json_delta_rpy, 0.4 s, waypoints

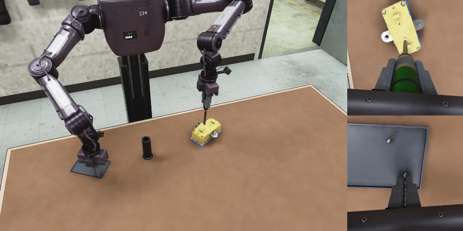R 541 -303 776, 6 -3 -100, 43 90 0, 2. L 476 214 977, 0 -3 -100, 100 0 0, 29. Base. Camera 1359 -214 1736, -72 23 -65, 31 95 -1

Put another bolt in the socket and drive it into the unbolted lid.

{"right": {"position": {"x": -3.2, "y": 6.3, "z": 30.0}, "rotation": {"roll": 0.1, "pitch": 0.0, "yaw": 4.6}, "grip": 0.00}, "left": {"position": {"x": -3.8, "y": 1.2, "z": 0.0}, "rotation": {"roll": -7.3, "pitch": 0.1, "yaw": 0.0}, "grip": 0.00}, "base": {"forward": 0.0, "left": 0.2, "turn_left": 0.0}}
